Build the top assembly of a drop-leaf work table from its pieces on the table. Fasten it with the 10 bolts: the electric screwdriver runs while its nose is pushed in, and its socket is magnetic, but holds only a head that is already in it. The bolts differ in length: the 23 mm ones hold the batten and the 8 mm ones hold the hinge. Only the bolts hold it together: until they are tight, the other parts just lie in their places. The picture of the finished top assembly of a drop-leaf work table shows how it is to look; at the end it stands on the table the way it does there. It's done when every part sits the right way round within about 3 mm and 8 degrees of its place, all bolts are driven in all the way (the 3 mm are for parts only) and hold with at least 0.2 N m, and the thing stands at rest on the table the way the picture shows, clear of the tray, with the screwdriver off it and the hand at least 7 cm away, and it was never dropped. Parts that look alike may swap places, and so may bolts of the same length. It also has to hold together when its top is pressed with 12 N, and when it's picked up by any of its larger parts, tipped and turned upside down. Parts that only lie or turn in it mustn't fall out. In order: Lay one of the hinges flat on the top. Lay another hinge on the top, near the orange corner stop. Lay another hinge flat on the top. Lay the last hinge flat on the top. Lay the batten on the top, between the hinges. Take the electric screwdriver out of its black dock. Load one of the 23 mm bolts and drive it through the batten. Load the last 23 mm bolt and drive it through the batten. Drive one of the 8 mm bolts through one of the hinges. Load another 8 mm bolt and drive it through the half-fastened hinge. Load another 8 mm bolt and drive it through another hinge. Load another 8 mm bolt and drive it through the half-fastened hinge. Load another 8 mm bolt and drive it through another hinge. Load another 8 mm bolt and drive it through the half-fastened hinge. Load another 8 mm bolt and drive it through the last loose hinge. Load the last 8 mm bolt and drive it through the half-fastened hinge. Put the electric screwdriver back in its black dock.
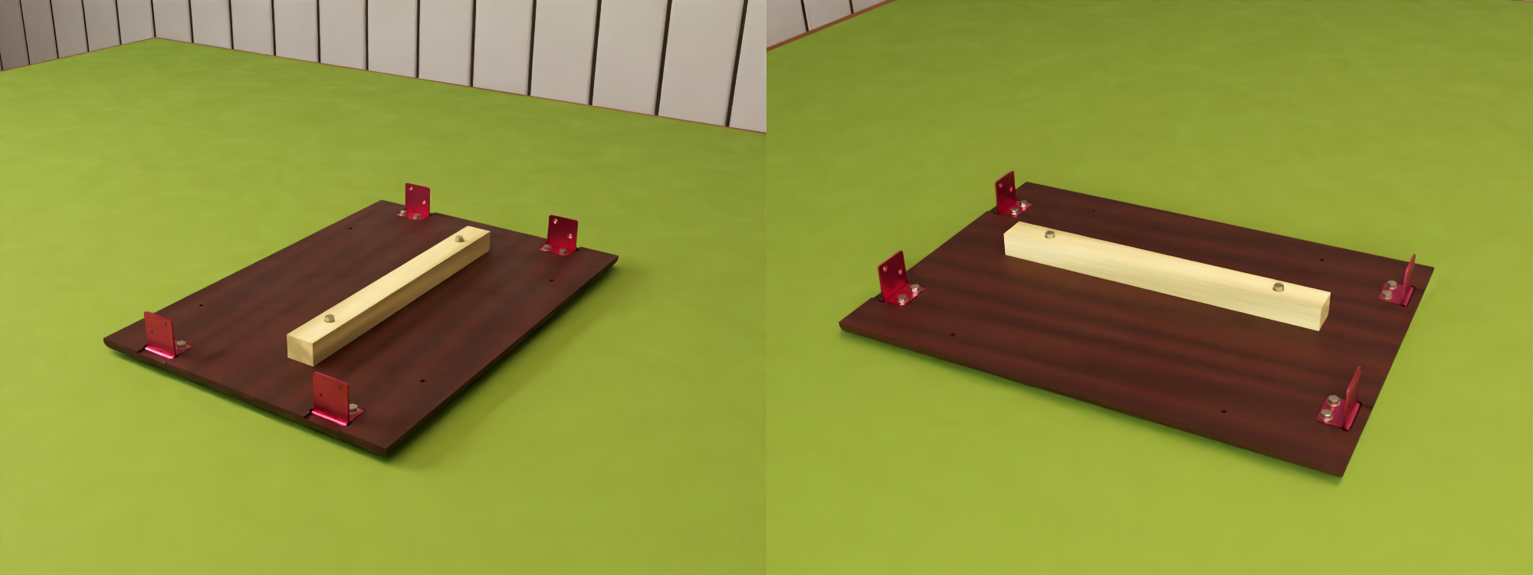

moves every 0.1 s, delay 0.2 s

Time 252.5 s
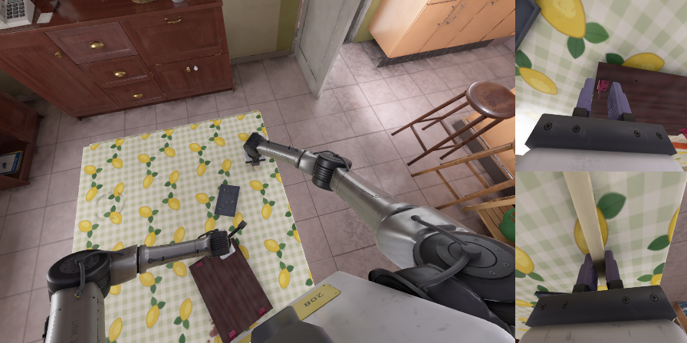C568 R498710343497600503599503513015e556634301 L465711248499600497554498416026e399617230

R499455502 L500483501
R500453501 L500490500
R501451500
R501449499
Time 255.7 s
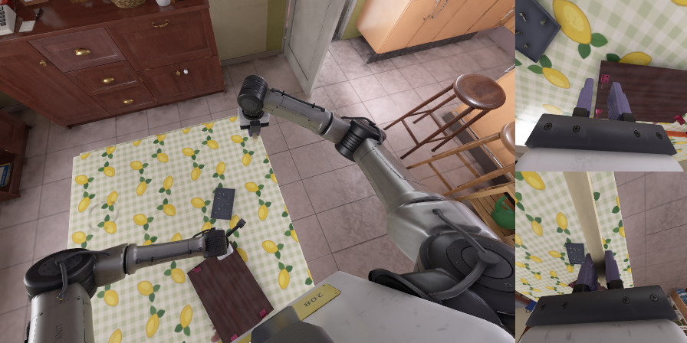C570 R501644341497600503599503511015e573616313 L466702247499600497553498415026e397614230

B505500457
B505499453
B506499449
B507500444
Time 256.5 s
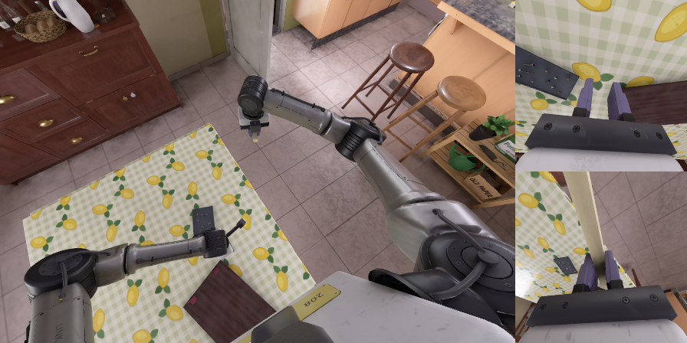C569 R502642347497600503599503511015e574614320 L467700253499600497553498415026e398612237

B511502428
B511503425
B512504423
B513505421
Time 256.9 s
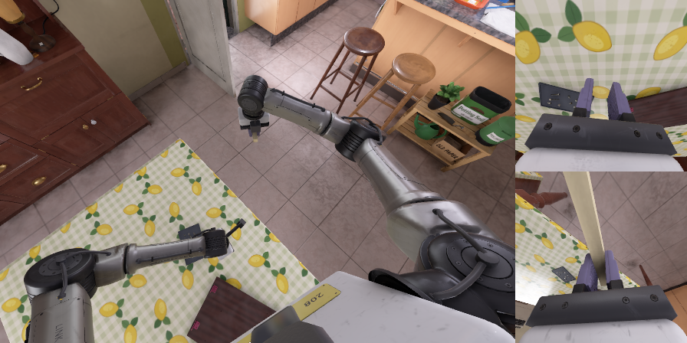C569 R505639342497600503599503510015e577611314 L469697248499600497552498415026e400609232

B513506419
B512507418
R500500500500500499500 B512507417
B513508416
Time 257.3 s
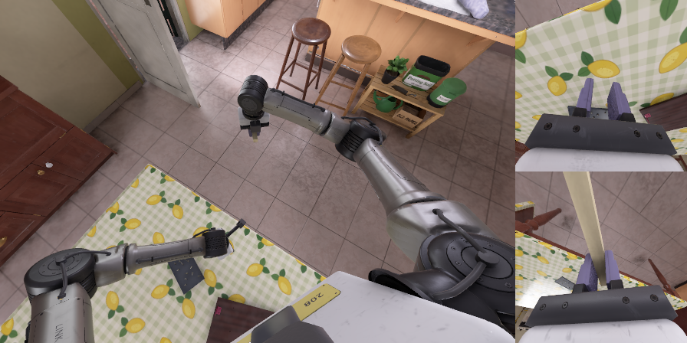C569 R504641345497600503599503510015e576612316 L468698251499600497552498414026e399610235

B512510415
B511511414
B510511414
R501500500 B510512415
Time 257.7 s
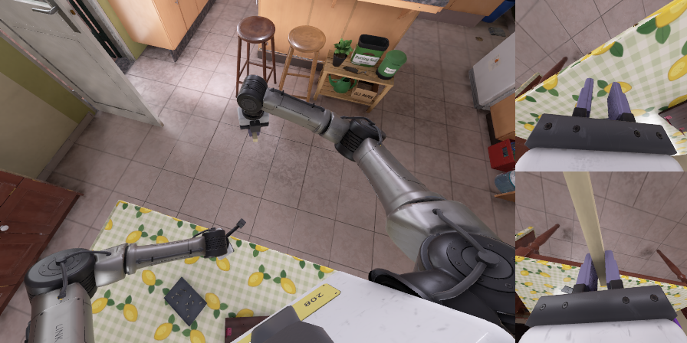C569 R503645346497600503599502511015e575617318 L468703252499600497553498415026e398615235

B509512416
B508512417
B507512418
B505513419
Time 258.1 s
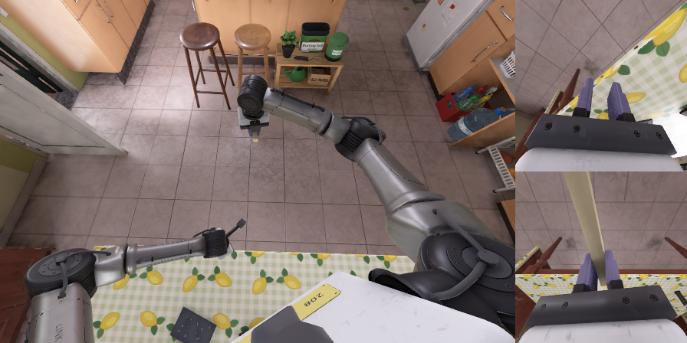C569 R504641347497600503599502510015e575613318 L468699253499600497552498415026e399611236

B504512421
B504511423
B503511425
B502511428
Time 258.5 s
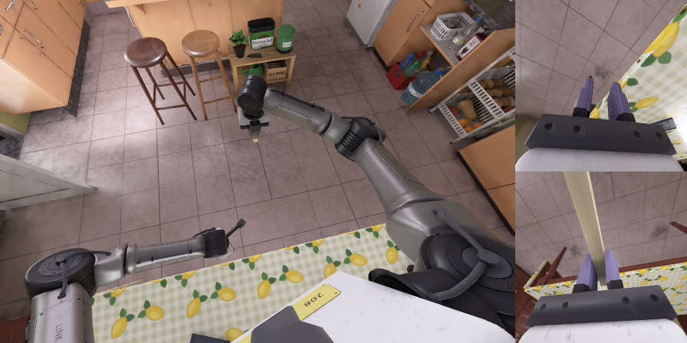C569 R502641343497600503600502509015e574612315 L466698250499600497551498414026e396610234

R500501499 B501510431
B501509434
B500508437
B499507440
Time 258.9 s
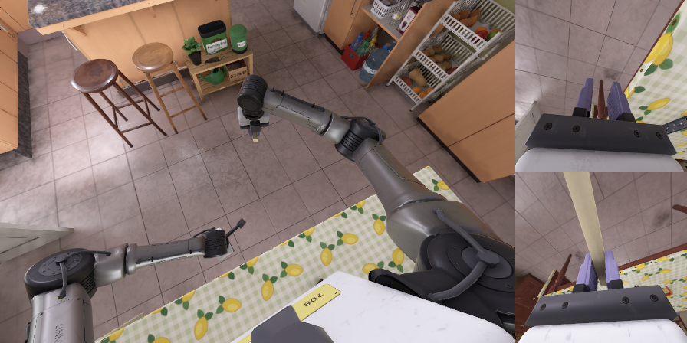C569 R503644344497600503600502510015e575615315 L467701250499600497552498414026e398613234

B500506444
B500506449
B499505453
B499504457
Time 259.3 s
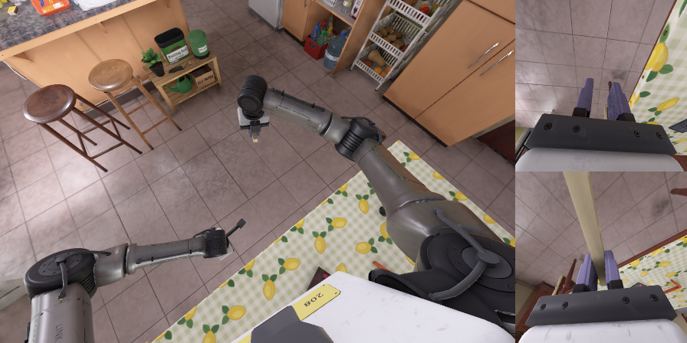C569 R503645344497600503599502511015e574617317 L467703250499600497552498415026e398615234

B499503461
B499503466
B499503471
B499502476
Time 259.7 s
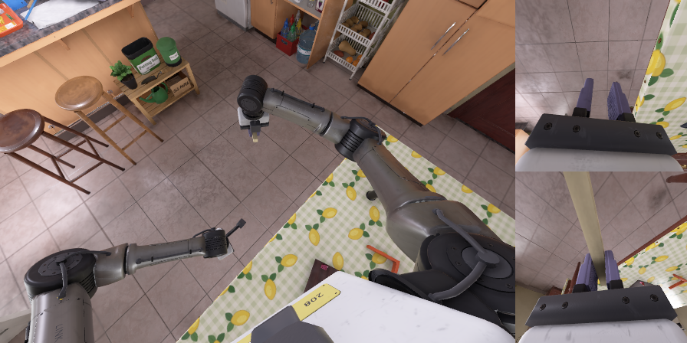C569 R501643344497600503599502511015e574615317 L467701249499600497553498415026e398613232

B500502480
B500501485
L499499501 B499500490
hold
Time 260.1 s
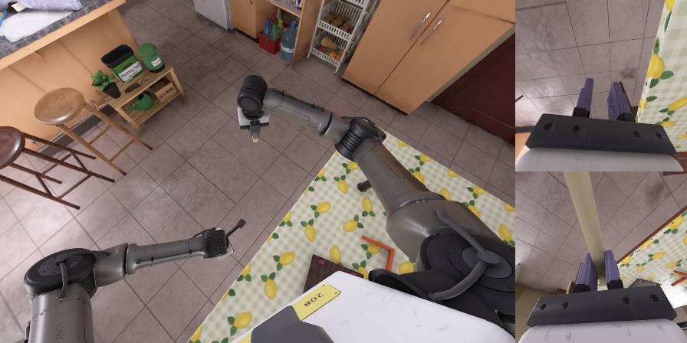C568 R502642344497600503599502512015e574613317 L468699249499600497554498416026e399611232

B501501498
B500501495
B499501489
B500501484
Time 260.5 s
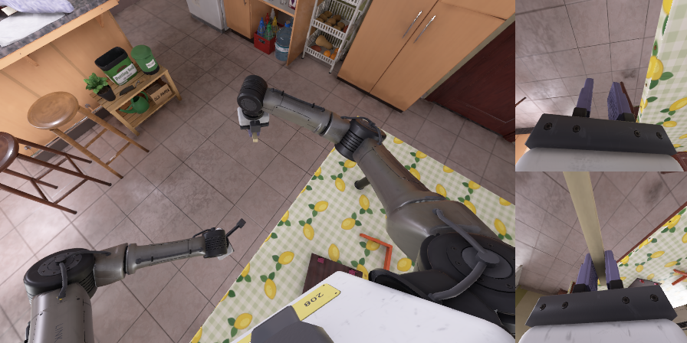C568 R501642344497600503599502512015e573613317 L467699249499600497554498416026e398611231

B499501479
B499502474
B499503469
B498503465
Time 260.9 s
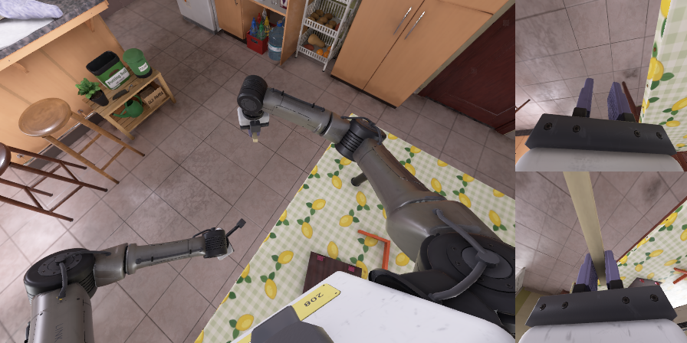C569 R501644345497600503599502512015e574615318 L467701251499600497554498416026e398613233

B498504460
B498504455
B497504451
B497505448
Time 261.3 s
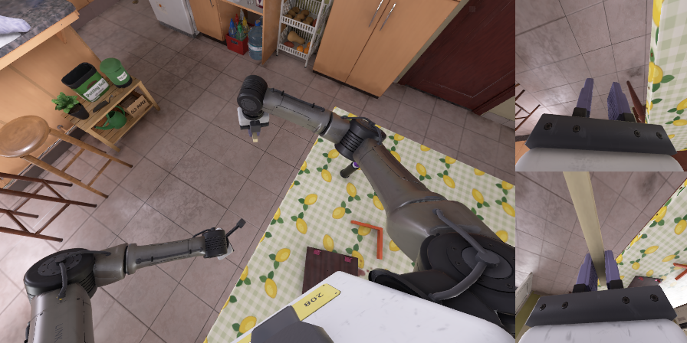C569 R499642345497600503599502511015e571614318 L465700251499600497553498415026e396612234

B496506444
B495506440
B494507436
B493507432
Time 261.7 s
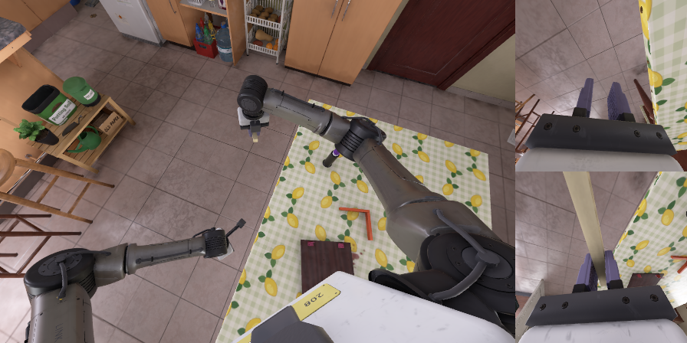C569 R504642346497600503599502511015e576613318 L469699252499600497553498415026e400611235

B493507430
B492507427
B490507425
B489508423
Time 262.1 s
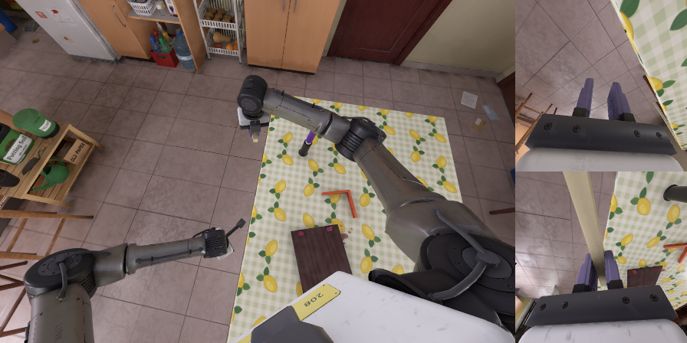C570 R502643343497600503599502512015e574614316 L468700248499600497554498416026e399612230

B489507420
B488506418
B487506417
B486505417
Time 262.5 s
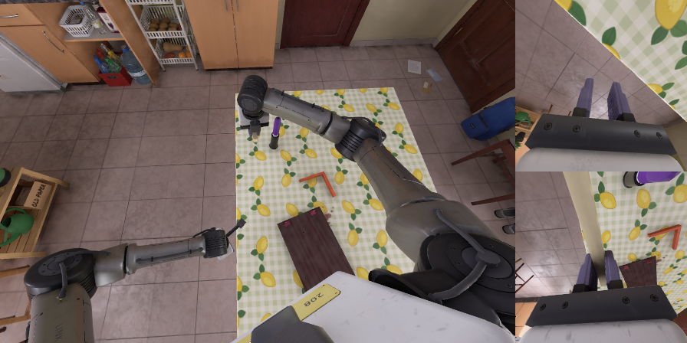C568 R504639348497600503600503509015e576611319 L467697254499600497551498414026e398609239

B485504416
B484504415
B484503414
B485501415
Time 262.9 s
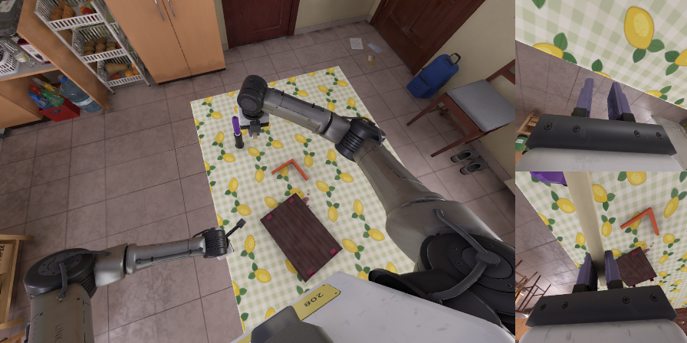C569 R505642346497600503600502509015e576613316 L467700252499600497551498414026e398611237

B485500415
B485500416
B485499417
B486497418
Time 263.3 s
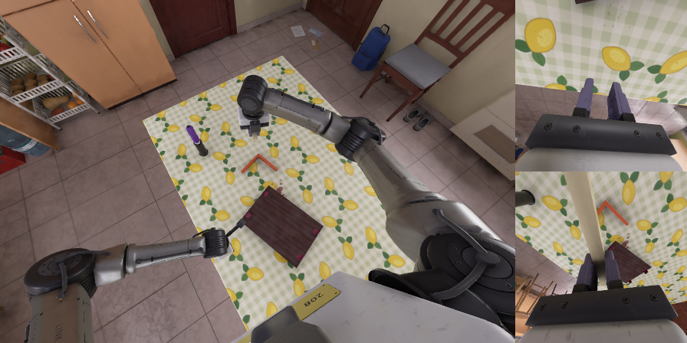C568 R505640343497600503599502511015e576612315 L469698249499600497553498415026e400610232

B487496420
B487496422
B488496424
B490496426
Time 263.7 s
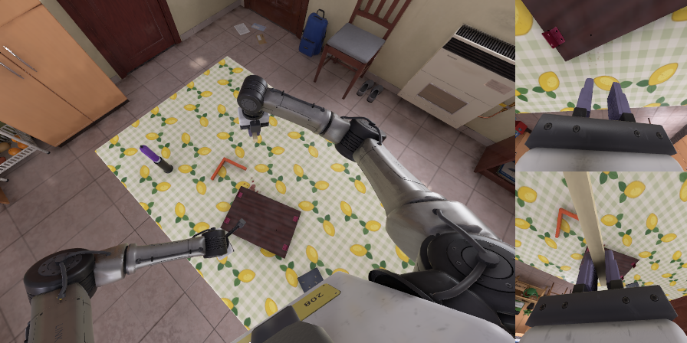C568 R508643347497600503600502509015e579615319 L471701254499600497551498414026e401613238

B491495429
B491495432
B492495435
B494495439
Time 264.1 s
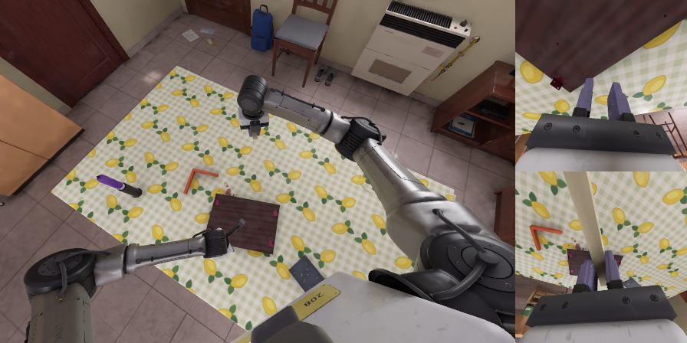C569 R504643345497600503599502510015e576614317 L469701251499600497552498415026e400612234

B495495443
B495496446
B495496450
B497496454
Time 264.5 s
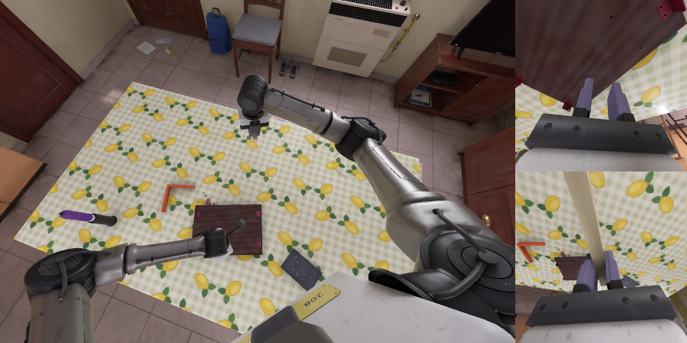C569 R502643344497600503599502510015e574614316 L467701250499600497552498415026e398612233

B497497459
B497498464
B498497468
B499497473
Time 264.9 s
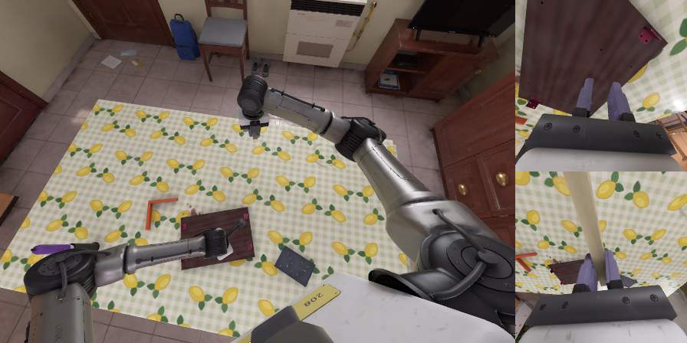C569 R506642345497600503599502511015e578613318 L471699251499600497553498415026e402611234

B499498478
B499499483
B499500488
B500500493
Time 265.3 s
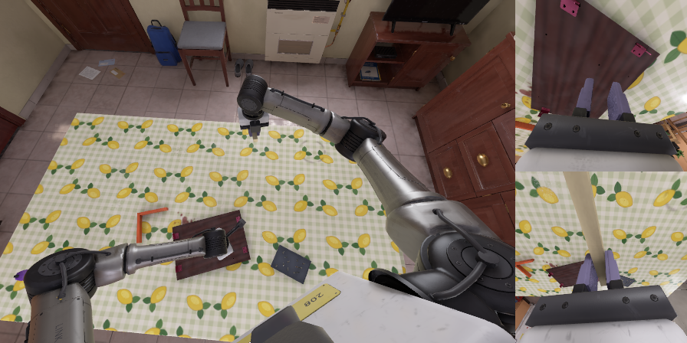C569 R499643343497600503599502513015e572615316 L466701248499600497554498416026e397613230

hold
hold
hold
hold
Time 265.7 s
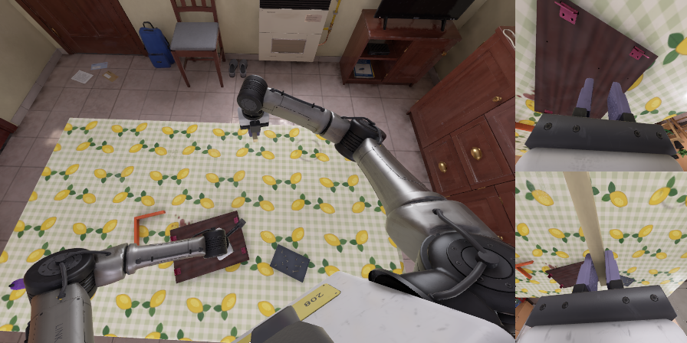C569 R504643344497600503599502513015e577615318 L471701249499600497555498416026e403613231

hold
hold
hold
hold
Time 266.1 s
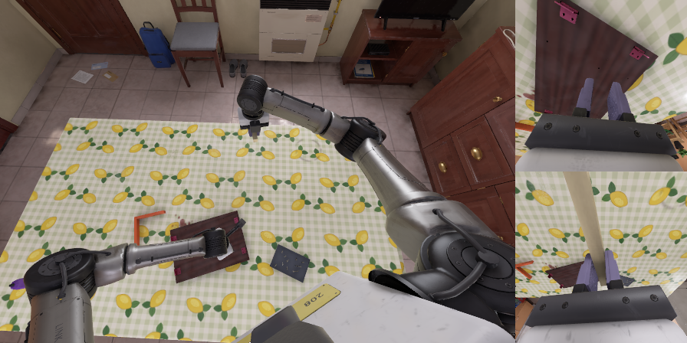C569 R504643344497600503599502513015e577615318 L471701249499600497555498416026e403613231

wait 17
L500500500500500500504
R498501496500499501500 L497496501501502501500
R496504489499497503500 L493492503502505501500
R490507479498494507500 L487484505505511502500
R485511469498492510500 L482477507508516503507
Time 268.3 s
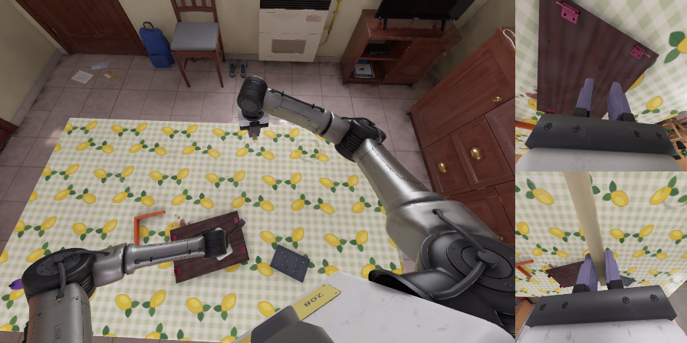C569 R504644343496600503599503515015e577615318 L471700250498600498553500415026e403612231

R481513461497490513500 L477470508509520504500
R478514456496488514500 L474466509511522504504e476473483
R478514453495488515500 L473464510512523503500e472475472
R479515450494488515500 L473464510512524502504e472473467
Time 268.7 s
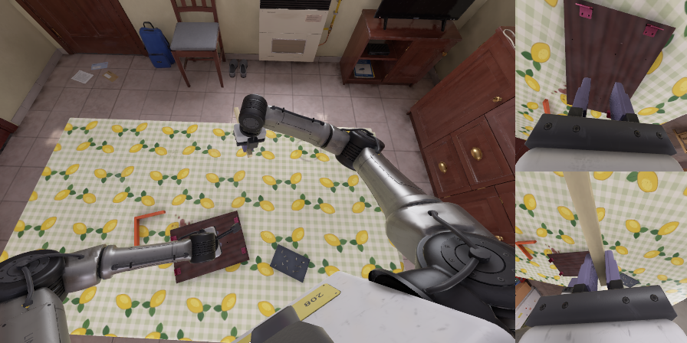C569 R497649329480598497594520527015e579621314 L462688253495599512529513405037e396602230

R479516450493488514500 L474464512512524501500
R479516452492487514500 L474464513512524499503e475469461
R480515452492487513500 L474465511512524498500
R480515450492488513500 L476466509512524497504e481474453
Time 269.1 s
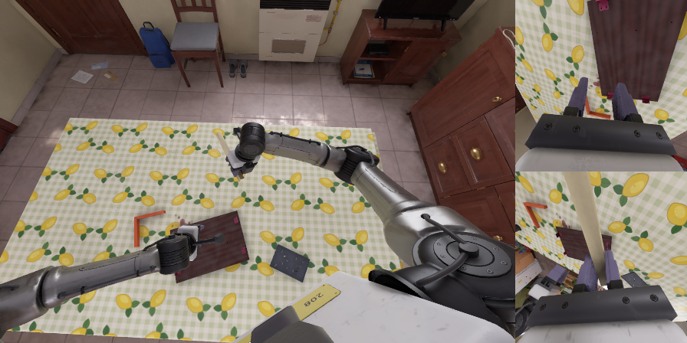C569 R488657308461591483581542541015e580631306 L451672259500595531493531405044e385590217

R480514451491488513500e494518479 L482474511512523496500
R481514451490487512500 L489486513511522496503e494486477
R481513453490488512500 L497501516509518496500
R481513452489488511500 L505515515506514496500
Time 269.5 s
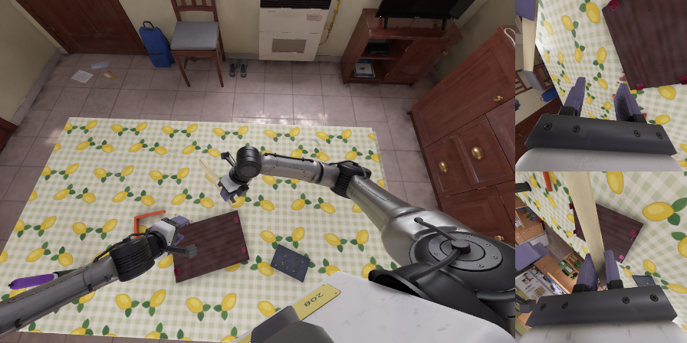C569 R480663287450578463562563548015e578639297 L442658264518588544464548420051e377577199

R482511455490489510500 L508517512504509498500
R485510461491490509500 L506513509
R489508471493492506500 L503508504
R493506481495495504500 L501503501500500500504
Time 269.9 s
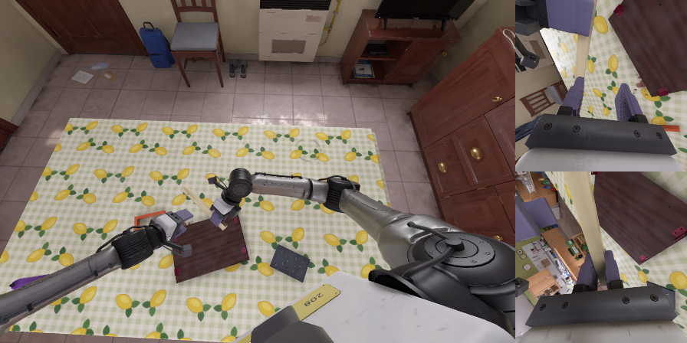C569 R471671267447562442542578546015e572647287 L444664270530583547452556433051e377579201

R497503491
hold
hold
L500500500500500500504
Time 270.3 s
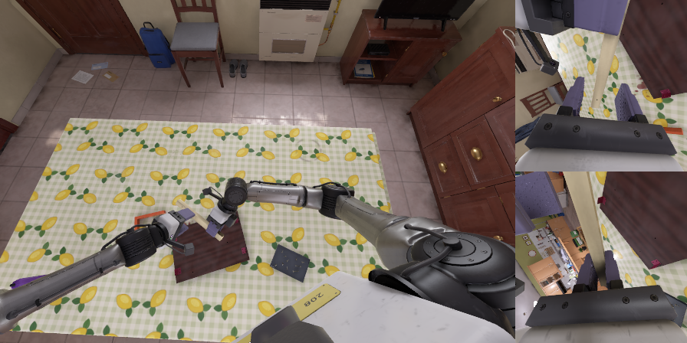C569 R468673260448556435535583543015e569650282 L445665271530583547452556433051e378580203

L500500500500500500497
hold
hold
hold
hold
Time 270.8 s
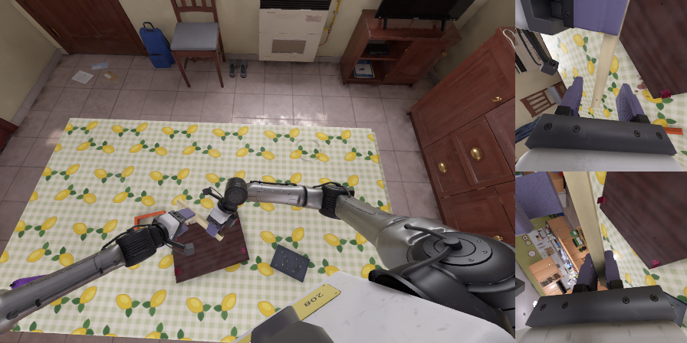C569 R469673260448556435535583543015e569650282 L445665271530583547452556433052e378580203

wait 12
L500500500500500500495
L500502501
L501504503500500500485
L503507505
L504510506500500500481
R500500500 L504512506
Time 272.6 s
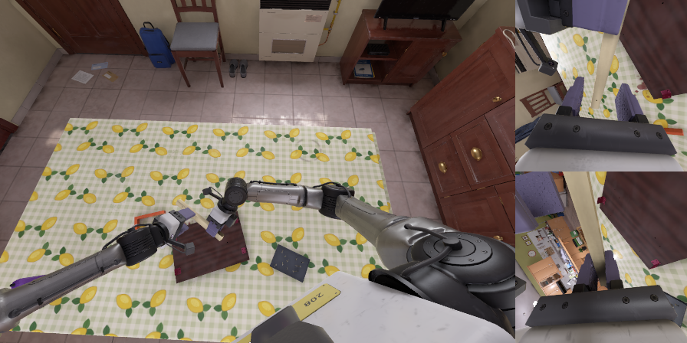C569 R469673260448556435535583543015e569650282 L445666272530583547452556433050e378581203

L504512506
L504510506
L503508504
L502505503
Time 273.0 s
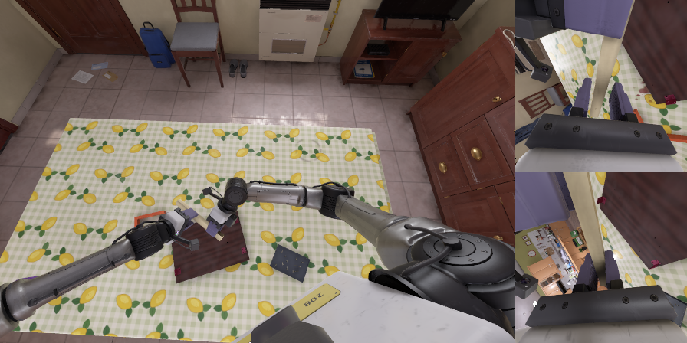C569 R469673260448556435535583543015e569650282 L447671274530583547452556433031e380585207

L501503502501500500503
hold
hold
L500500500500500500496
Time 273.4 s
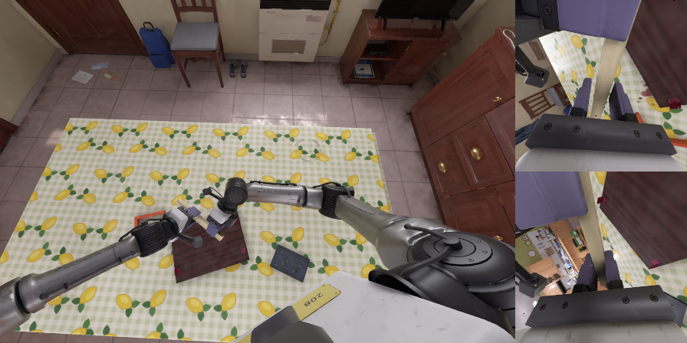C569 R468673260448556435535583544015e569650282 L448674276530582548452557433031e381588208

L500500500500500500466
hold
hold
hold
hold
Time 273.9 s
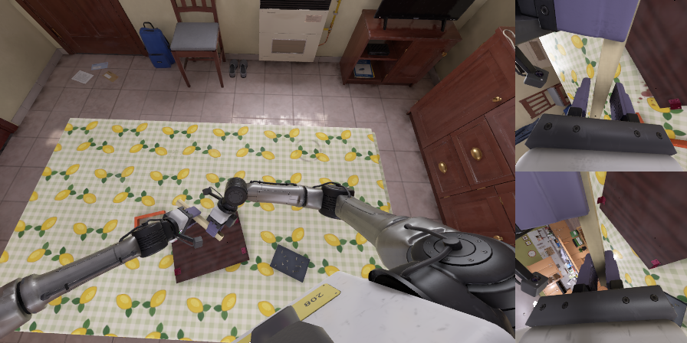C569 R469673260448556435535583543015e569650282 L448674276530582548452557433031e381588208

hold
R500500500500500500530
hold
hold
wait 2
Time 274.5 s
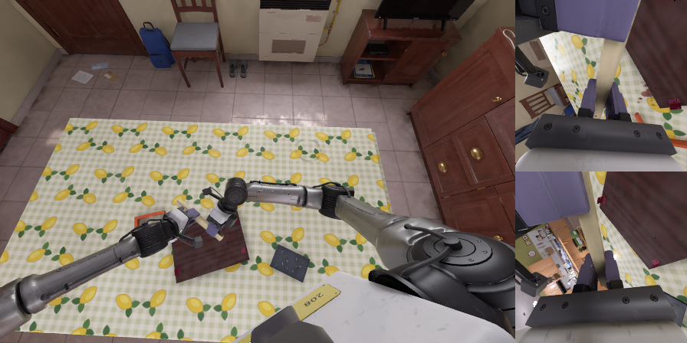C569 R468673260448556435535583543015e569650282 L448674276531582548452557433018e381588208

hold
hold
hold
hold
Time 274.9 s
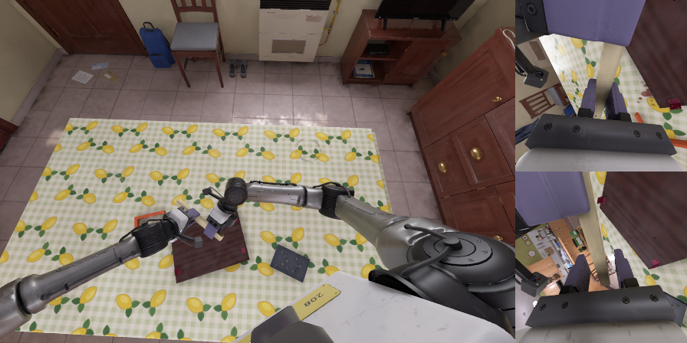C569 R468673260448556435535583543045e569650282 L448674276530582548452557433018e381588208

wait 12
R502498503
R504495506 L499501499
R508491512 L498503497
R513487518 L496505495
R520489524503500498500 L494507491498497502500
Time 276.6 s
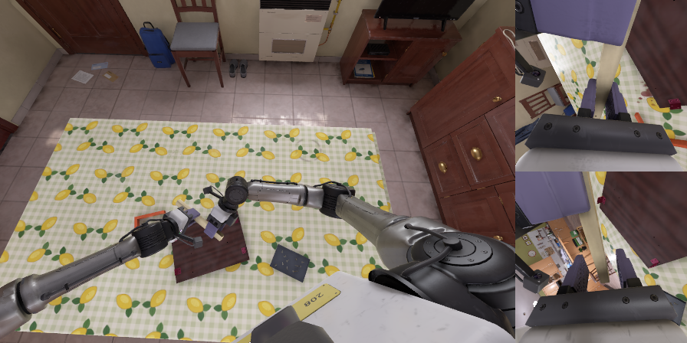C569 R469672262448556435535583544045e570649283 L448674276530582548452557433018e381588208

R526494529506500495500 L493510487495493503500
R533501533509500493500 L492515482492487504500
R538507536512500491500 L490519478490482505500
R540510538514500489500 L490520474487478505500
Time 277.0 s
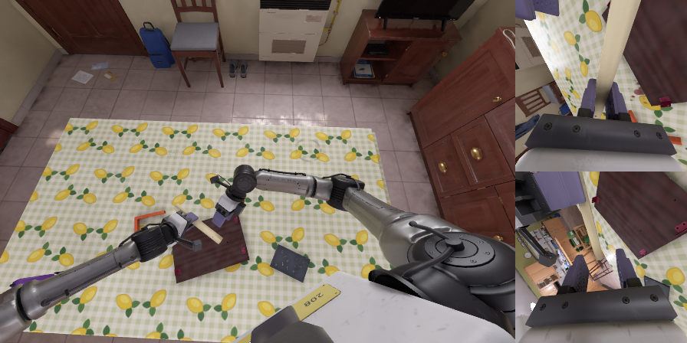C569 R478668272450561438538580547045e577645289 L445677272526585546454553429018e380590205

R540512539515500488500 L489521471485476505500
R541513539516500488500 L489521471484476504500
R543514539516499488500 L490521470483476503500
R543513538515499488500 L491522471483476501500
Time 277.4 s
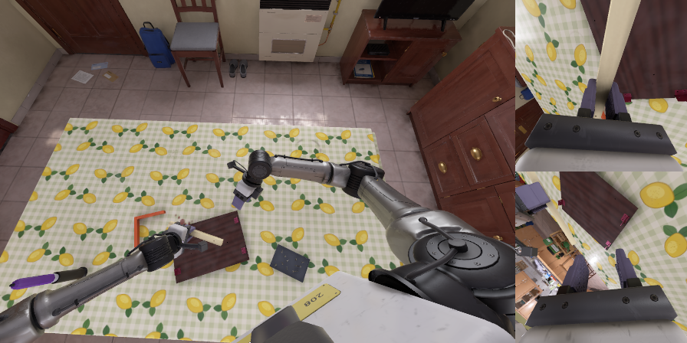C569 R495671289461579453549561562045e588637297 L440686260507594534477535409018e381597200

R541512538515500489500 L492523471484476500500
R541511538516500489500 L493522475487480499500
R541512539516500488500 L496522481490484499500
R538511537515500489500 L498518489493490499500
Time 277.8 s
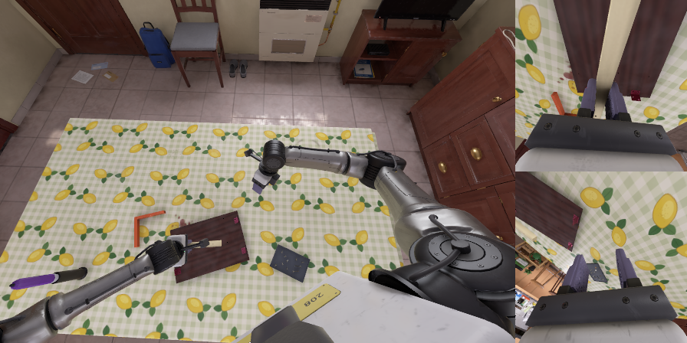C569 R513675306476593473557536574045e600629302 L435697246496599510513510401018e383603198

R534509533513500490500 L499513496496495499500
R526507524509500493500 L499507499
R516504516506500496500
R508502508503500498500 L499500500500500500500
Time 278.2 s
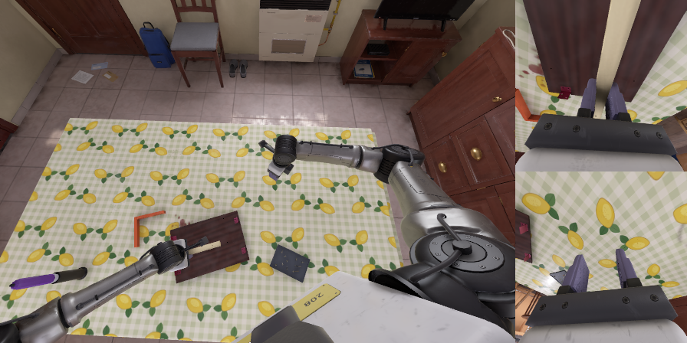C569 R530679321492600495561509579045e607623303 L434705240498600498529499404018e385607198

R502501502501500499500
R500500500 L500499500
hold
hold
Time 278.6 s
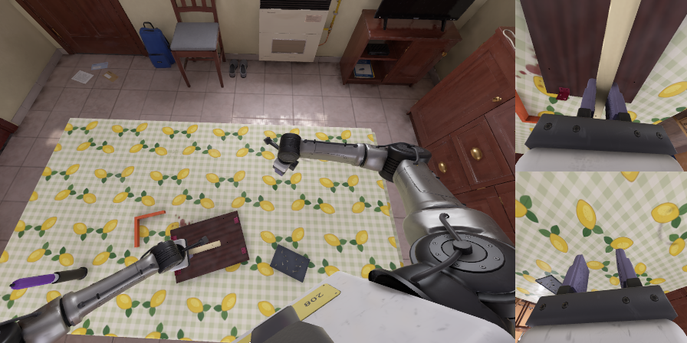C569 R534680326496600500561502579045e609622304 L434705240498600498530499404018e385607198

hold
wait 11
L501502500
L504504501e502502506
L509507502
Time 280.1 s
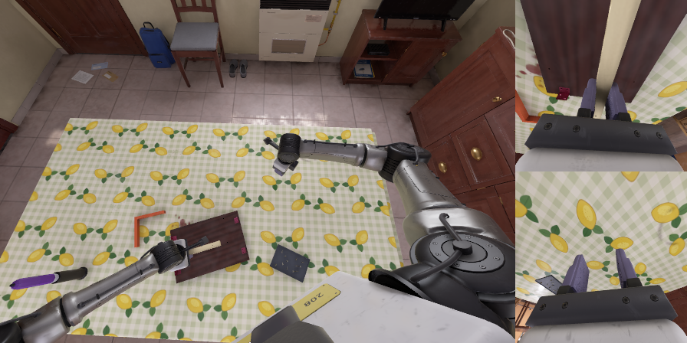C569 R534680325496600500561502579045e609622304 L434705240498600498529499404018e385607198

L514511503
L518515503
L519517504
L518516505
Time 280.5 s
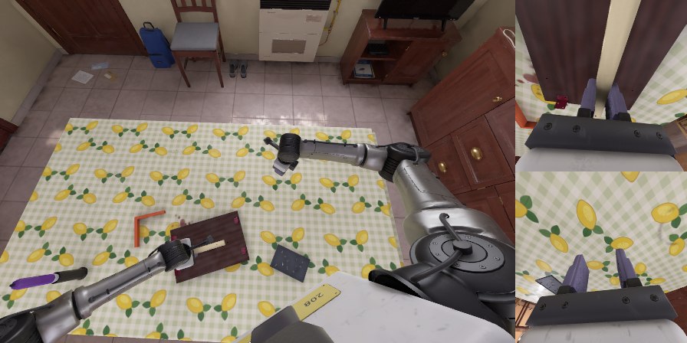C569 R534680326496600500561502579045e609622304 L439709241498600498529498404018e387610201

L514512504
L509508502
L503504501
L501502500
